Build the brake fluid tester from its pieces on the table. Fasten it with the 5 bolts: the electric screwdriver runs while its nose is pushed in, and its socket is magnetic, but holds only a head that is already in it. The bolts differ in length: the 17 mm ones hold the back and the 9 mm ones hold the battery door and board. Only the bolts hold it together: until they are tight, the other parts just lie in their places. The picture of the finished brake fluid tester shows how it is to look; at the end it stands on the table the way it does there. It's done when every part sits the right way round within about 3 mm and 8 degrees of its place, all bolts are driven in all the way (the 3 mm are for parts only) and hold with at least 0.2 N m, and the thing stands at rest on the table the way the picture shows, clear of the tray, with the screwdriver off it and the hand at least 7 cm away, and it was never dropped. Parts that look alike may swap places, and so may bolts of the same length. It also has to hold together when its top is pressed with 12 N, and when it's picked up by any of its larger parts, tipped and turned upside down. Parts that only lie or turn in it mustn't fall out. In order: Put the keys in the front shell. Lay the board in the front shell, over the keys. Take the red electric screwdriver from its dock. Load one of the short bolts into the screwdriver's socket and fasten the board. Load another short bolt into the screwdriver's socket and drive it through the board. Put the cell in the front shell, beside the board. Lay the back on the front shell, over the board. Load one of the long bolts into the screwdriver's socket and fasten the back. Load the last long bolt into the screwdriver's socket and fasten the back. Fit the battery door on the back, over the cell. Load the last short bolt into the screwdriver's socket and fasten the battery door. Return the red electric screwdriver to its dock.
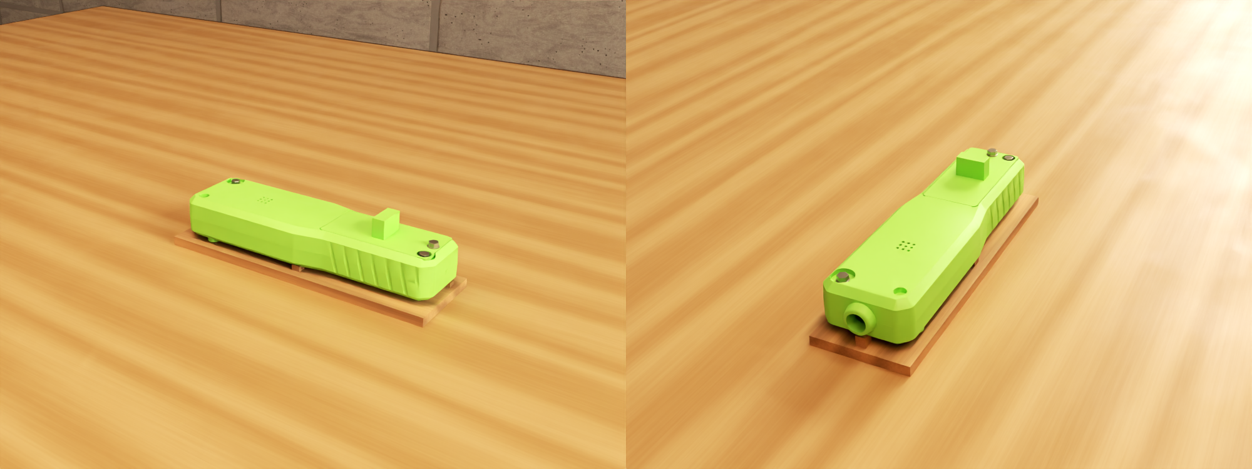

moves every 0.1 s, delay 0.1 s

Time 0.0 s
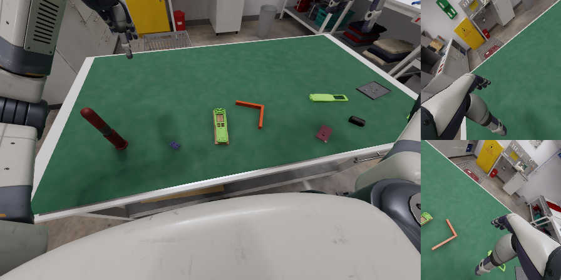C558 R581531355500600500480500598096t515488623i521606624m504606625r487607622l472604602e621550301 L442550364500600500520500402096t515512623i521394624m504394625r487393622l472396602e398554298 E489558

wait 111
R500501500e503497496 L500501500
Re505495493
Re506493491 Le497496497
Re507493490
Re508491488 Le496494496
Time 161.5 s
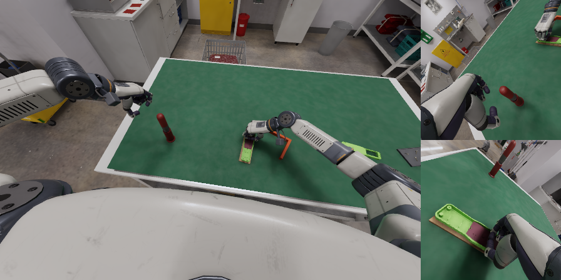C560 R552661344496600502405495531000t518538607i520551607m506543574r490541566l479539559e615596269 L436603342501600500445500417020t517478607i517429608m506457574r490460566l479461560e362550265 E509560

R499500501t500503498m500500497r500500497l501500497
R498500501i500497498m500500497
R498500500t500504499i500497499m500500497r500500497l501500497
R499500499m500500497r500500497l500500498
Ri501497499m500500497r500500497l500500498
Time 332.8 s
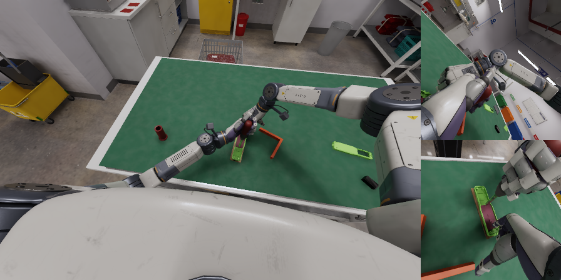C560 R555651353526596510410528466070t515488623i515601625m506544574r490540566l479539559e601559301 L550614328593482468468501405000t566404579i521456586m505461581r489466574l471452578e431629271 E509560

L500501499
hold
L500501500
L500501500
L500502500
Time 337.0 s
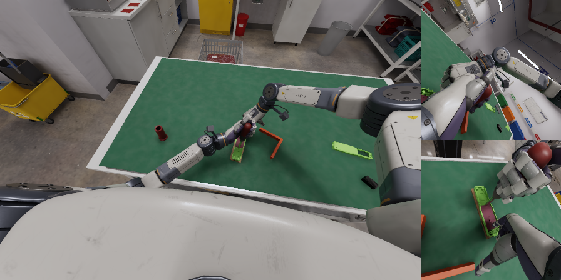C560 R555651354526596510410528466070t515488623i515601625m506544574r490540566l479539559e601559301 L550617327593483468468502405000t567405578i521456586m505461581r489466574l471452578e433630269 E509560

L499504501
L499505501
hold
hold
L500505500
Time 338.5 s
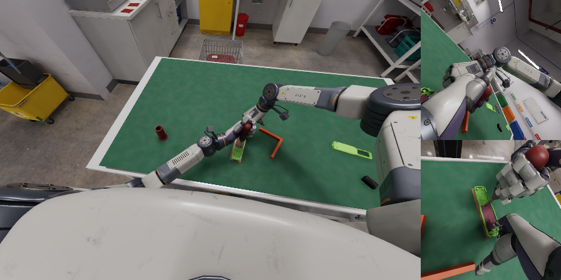C560 R555651354526596510410528466070t515488623i515601625m506544574r490540566l479539559e601559301 L550618327593483468468502405000t567405578i521456586m505461581r489466574l471452578e433630269 E509560

hold
hold
hold
L499505501r500500496
L499506501
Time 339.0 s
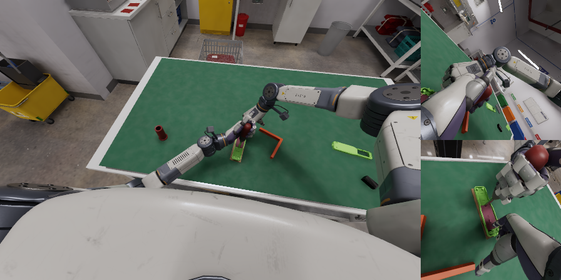C560 R555651354526596510410528466070t515488623i515601625m506544574r490540566l479539559e601559301 L550618327593483468468502405000t567405579i521455586m505461581r489466574l471451578e434630268 E509560

hold
Lr500500496
hold
L499506501
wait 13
R500502501
R500504501 L499505501499499500500
R500506500 L499504502499497500500
R501506500 L499503502499496500500
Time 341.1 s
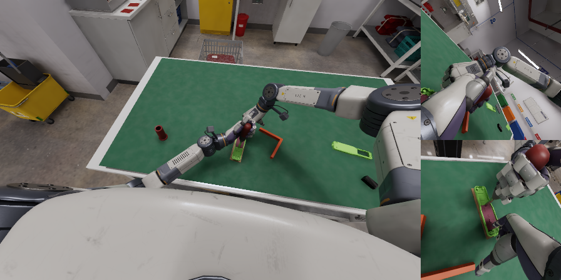C560 R555652354526596510410528466070t515488623i515601625m506544574r490540566l479539559e601560302 L550618328593483469469502405000t567405578i521455586m505461581r489467573l471452578e434630268 E509560

R501505501 L499502502499496500500
R500504501 L499502502499497500500
R499504501 L499502502499497500500
L499501502499496500500
Ri500505498 L500500501500496500500
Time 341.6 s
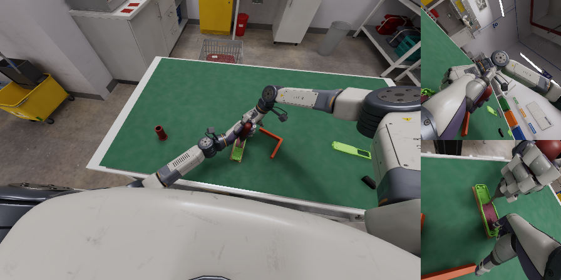C560 R555654354526596510410528466070t515488623i515601625m506544574r490540566l479539559e601561302 L550618328595483474474501404000t567405578i521455586m505461581r489467573l471452578e434631267 E509560

R500502500i500506498 L500499501500497500500
Ri500507498 L499498501499498500500r500500496
L499496501
Ri500505498 L499494500
Ri499504498 L500494499r500500496l500501499
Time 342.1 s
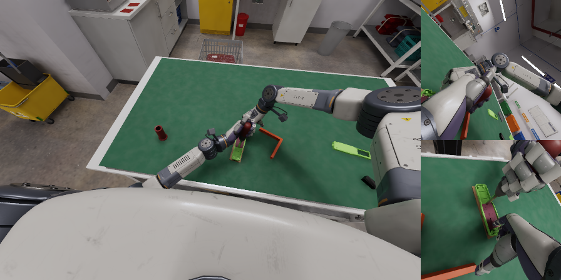C560 R555654354525596510410527466072t515488623i516605624m506544574r490540566l479539559e600561301 L550617329596482478478501402000t567405578i521456586m505461581r489467573l471452578e434631265 E509560

L501496499
Ri500501500
Li500501496m500500495r500500497l500501499
Ri500499501
Lr500500497
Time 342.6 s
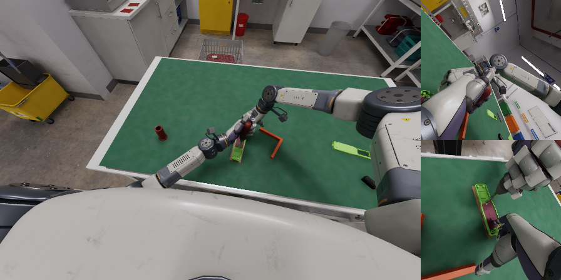C560 R555654354525596510410527466073t515488623i515608623m506544574r490540566l479539559e601561301 L550615329596482478478501402000t565404579i521456584m505462578r489468570l471453577e434631266 E509560

Ri500499500 Li500501496m500500495r500500497l500501499
Ri500499500 L500499500
L500496500r500500497
L501490500i501501496l500501499
R501500500 L500481500m500500495r500500497
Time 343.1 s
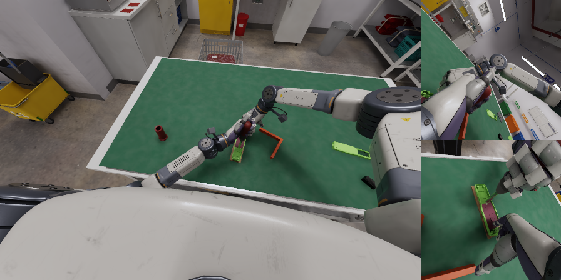C560 R554654354525596510410527466071t515488623i515605624m506544574r490540566l479539559e601561301 L550614329596482478478501402000t565404579i521457583m505462577r489468569l471454576e433630268 E509560

R501497500 L500472501i500501495
R501490500 L499467501l500501499
R501483500 L500467500r500500497
R501477501 L500475499
R500476501i500504499 L500482499l500501499
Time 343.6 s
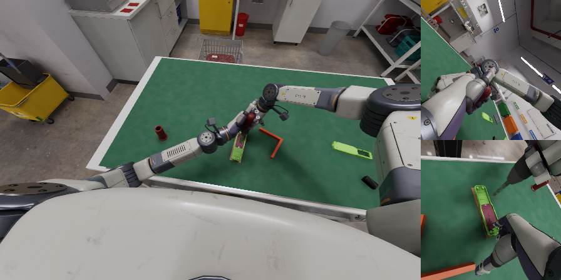C560 R555650353526596510410528466070t515488623i515602625m506544574r490540566l479539559e602557301 L550600329596482478478501402000t565404579i521458583m505463577r489469568l471455576e423620287 E509560

R499480500 L500491499r500500497
R500488499 L500497500
R500494500 Ll500501498
Lr500500497
Lm500500495
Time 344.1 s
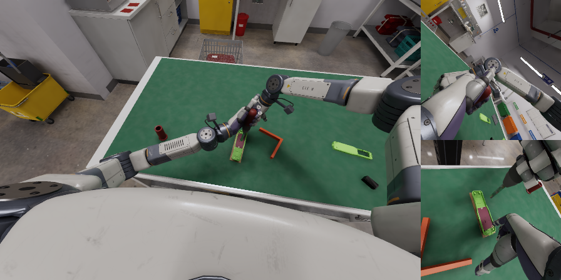C560 R555642354526596510410528466071t515488623i515605624m506544574r490540566l479539559e604553300 L550597329596482478478501402000t565404579i521458582m505463577r489469568l471456575e422618290 E509560

L500500500i500501495
Lr500500497
hold
Lr500500497
hold
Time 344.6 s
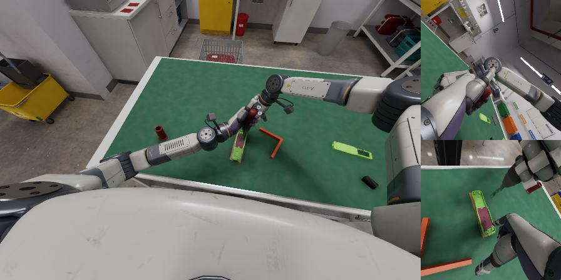C560 R555642354526596510410528466071t515488623i515605624m506544574r490540566l479539559e603553300 L550597329596482478478501402000t565404579i521459582m505464576r489470567l471456575e422618290 E509560

hold
Lr500500497
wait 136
B500499500
B500495500
B500490500
B500483500
Lm501500495 B500477500
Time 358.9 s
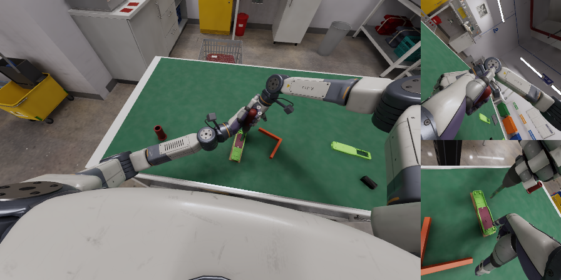C560 R555642354526596510410528466071t515488623i515605624m506544574r490540566l479539559e605554300 L550597329596482478478501402000t565404579i521459582m505464576r489470567l471456575e423618290 E509560

B500471499
B500466499
Lr500500497 B499461499
B499455500
B500450500
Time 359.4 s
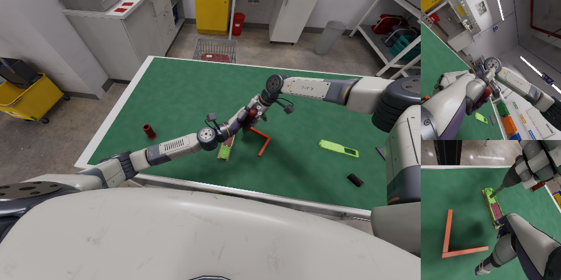C560 R555642354526596510410528466071t515488623i515605624m506544574r490540566l479539559e606554300 L550597329596482478478501402000t565404579i521459582m505464576r489470567l471456575e425618290 E509560

B500445500
Lm500499495 B500442499
Lr500500497 B500439499
B499435499
B499431499
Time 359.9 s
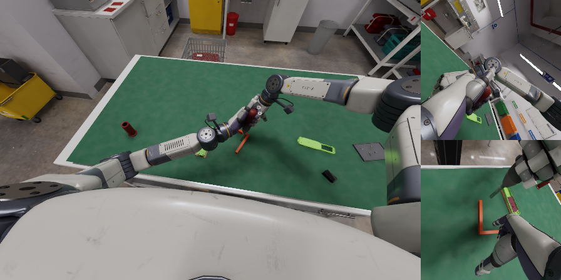C560 R555642354526596510410528466071t515488623i515605624m506544574r490540566l479539559e607554299 L550597329596482478478501402000t565404579i521459582m505464576r489470566l471456575e426618289 E509560

B500429499
B500427499
B499425499
B499425499
B500423499
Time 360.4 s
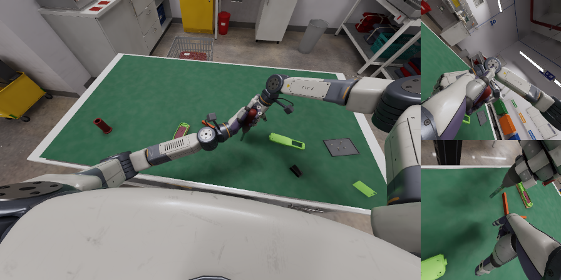C560 R555642353526596510410528466071t515488623i515605624m506544574r490540566l479539559e608554299 L550597329596482478478501402000t565404579i521459582m505464576r489470566l471456575e426618289 E509560

B500423499
B500424499
B500425499
B500427499
B500427499
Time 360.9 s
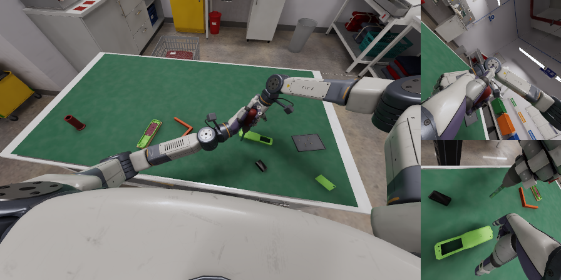C560 R555642354526596510410528466071t515488623i515605624m506544574r490540566l479539559e603554300 L550597329596482478478501402000t565404579i521459582m505464576r489470566l471456575e421618290 E509560

B500430499
B500433499
B500436499
B500440499
B501442500
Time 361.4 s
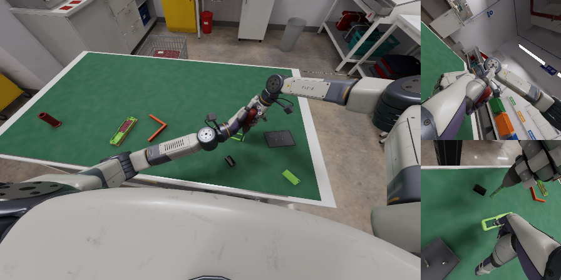C560 R555642354526596510410528466071t515488623i515605624m506544574r490540566l479539559e607554300 L550597329596482478478501402000t565404579i521459582m505464576r489470566l471456575e425618290 E509560

B501448500
B500452499
B500456499
B500462499
B500468500
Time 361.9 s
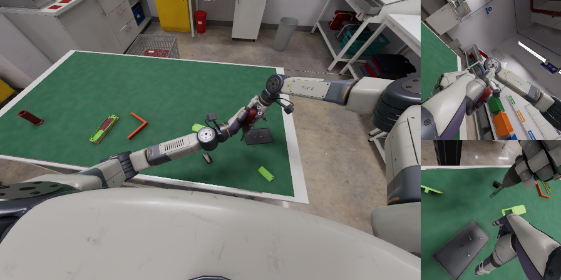C560 R555642354526596510410528466071t515488623i515605624m506544574r490540566l479539559e603554300 L550597329596482478478501402000t565404579i521459582m505464576r489470566l471456575e421618290 E509560

B500474500
B500479500
B500485500
B500491500
hold
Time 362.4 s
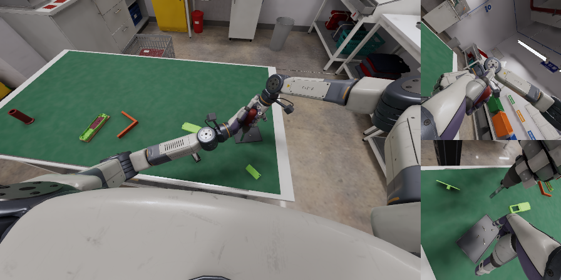C560 R555642354526596510410528466071t515488623i515605624m506544574r490540566l479539559e603554300 L550597329596482478478501402000t565404579i521459582m505464576r489470566l471456575e421618290 E509560

hold
hold
hold
hold
hold
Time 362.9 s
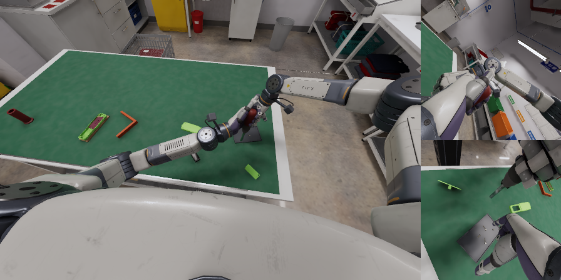C560 R555642354526596510410528466071t515488623i515605624m506544574r490540566l479539559e604554300 L550597329596482478478501402000t565404579i521459582m505464576r489470566l471456575e422618290 E509560

hold
hold
hold
hold
hold
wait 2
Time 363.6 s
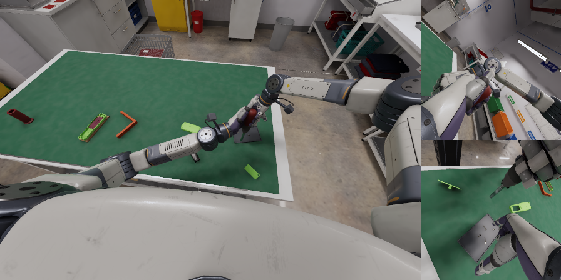C560 R555642354526596510410528466071t515488623i515605624m506544574r490540566l479539559e603554300 L550597329596482478478501402000t565404579i521459582m505464576r489470566l471456575e422618290 E509560

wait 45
Rt500505501i500498501
R495500501501500502500t500516501i500488501 L496498500
R489500502502501504500t500516499 L489497501500500501500
R479500504504503507500t500512495i500488496 L479494503500501502500
R469500507505505511500t500510488i500488487 L468491504501501503500
R463499509506506514500t501511485i501487483 L460488505501501503500
